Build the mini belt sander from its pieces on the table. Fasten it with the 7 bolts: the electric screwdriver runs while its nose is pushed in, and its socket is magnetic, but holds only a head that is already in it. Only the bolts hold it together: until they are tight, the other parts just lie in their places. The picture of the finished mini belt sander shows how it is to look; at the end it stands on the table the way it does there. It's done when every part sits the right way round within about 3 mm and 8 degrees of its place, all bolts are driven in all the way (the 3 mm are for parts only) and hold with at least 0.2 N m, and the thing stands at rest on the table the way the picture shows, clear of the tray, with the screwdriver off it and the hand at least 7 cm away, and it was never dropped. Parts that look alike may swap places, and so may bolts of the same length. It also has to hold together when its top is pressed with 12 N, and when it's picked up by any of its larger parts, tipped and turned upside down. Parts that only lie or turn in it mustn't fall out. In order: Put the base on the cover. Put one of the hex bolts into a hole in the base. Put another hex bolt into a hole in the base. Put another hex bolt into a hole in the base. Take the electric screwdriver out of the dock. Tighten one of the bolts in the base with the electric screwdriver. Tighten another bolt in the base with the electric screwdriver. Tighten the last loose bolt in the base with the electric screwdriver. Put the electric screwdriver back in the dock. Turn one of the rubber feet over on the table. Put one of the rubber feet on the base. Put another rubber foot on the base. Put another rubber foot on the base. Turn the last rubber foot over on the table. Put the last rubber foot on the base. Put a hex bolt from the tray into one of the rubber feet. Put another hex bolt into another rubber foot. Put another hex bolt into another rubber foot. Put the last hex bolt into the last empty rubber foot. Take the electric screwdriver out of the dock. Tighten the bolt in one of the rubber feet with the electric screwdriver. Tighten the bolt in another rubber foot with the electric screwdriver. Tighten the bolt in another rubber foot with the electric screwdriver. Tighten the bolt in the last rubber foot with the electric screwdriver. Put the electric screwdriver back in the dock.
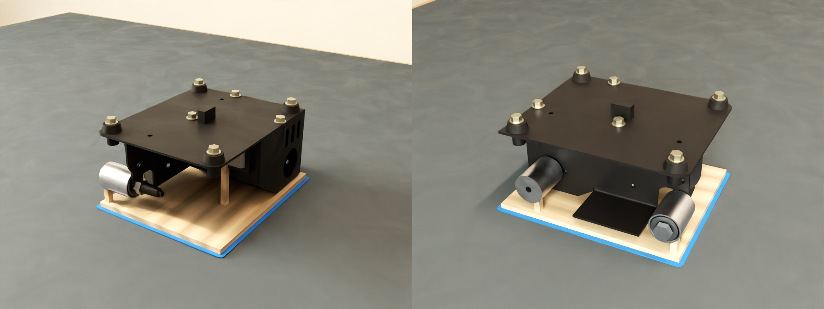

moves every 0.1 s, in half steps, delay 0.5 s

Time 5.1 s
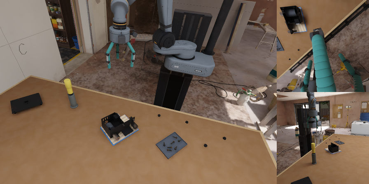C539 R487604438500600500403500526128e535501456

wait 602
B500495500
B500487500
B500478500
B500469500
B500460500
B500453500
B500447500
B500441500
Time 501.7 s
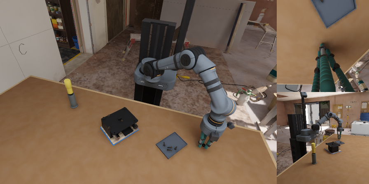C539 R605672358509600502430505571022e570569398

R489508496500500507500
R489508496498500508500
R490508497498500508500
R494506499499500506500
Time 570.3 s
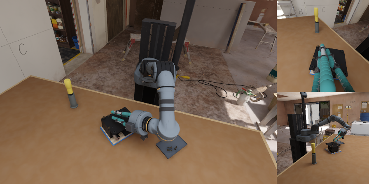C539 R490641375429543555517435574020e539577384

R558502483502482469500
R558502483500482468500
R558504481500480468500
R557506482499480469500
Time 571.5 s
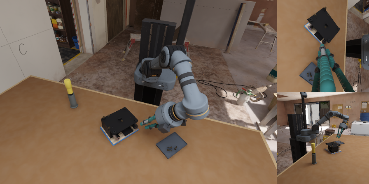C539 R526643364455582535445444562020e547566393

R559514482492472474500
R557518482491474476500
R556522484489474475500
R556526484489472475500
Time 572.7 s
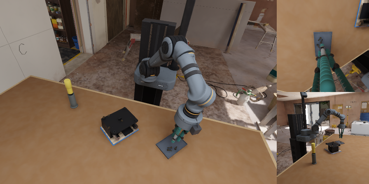C539 R564657353496600503402496517020e548560401

R499504502498500499500
hold
hold
hold
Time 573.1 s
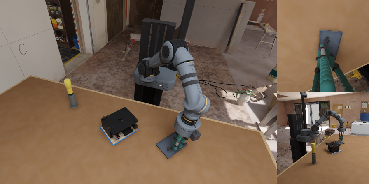C539 R567668352500600500401500513020e549563398

hold
hold
hold
hold
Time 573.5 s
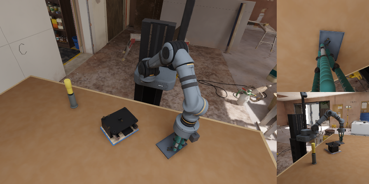C539 R567670352500600500401500512020e549563398

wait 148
R500504500
R500508500500498500500
R500512500
R500512500
R500508500
R500504500
R498502499
R496500495
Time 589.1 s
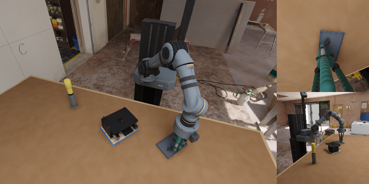C539 R567670352500600500401500512020e549564398

R495500493
R494500490
R495500493
R497500494
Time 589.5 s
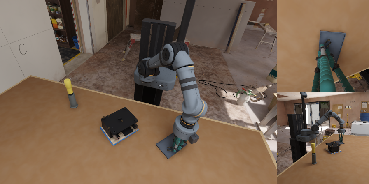C539 R567672352500600500401500512020e549565397

hold
hold
hold
hold
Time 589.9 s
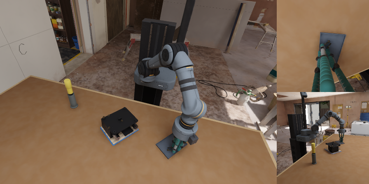C539 R566672351500600500401500512020e548565396

hold
hold
hold
hold
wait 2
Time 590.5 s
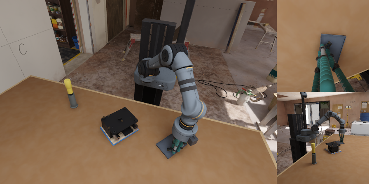C539 R566672350500600500401500512020e548565396

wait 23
R500504500
hold
hold
R500502500500500500490
hold
hold
R498500499
hold
R500500500500500500495
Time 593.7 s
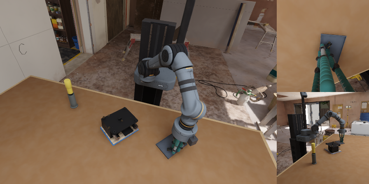C539 R566673350500600500401500512020e548566396

R500500500500500500504
hold
R500500500
hold
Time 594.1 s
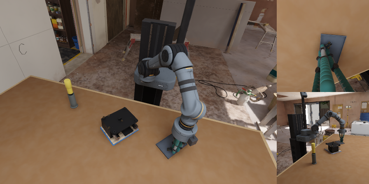C539 R566673350500600500401500511015e548566396

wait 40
R500494500
R500484500
R497464501
R495440501500502504500
R479426504498506511500
R459426506497512521500
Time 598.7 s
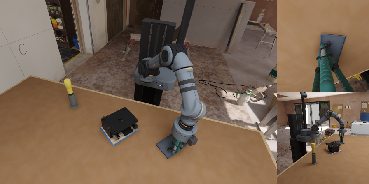C539 R566673350500600500401500512015e548566396

R442438508494516529500
R434452505492518533500
R431464506491518534500
R430472508490518533500
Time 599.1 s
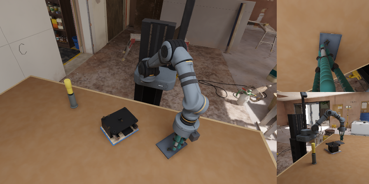C539 R565663350499600499401499513015e547562399

R431474506489518535500
R433476507487518534500
R434478505487518534500
R436480506485516533500
